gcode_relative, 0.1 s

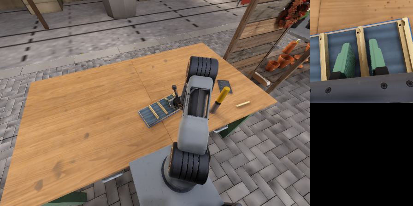R 508 -185 39, 75 14 -64, 17 -98 -1, 28. Base. Camera 9 138 774, 56 -23 -79, -38 -92 0

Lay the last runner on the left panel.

G91 G1 X0.0 Y0.0 Z2.9
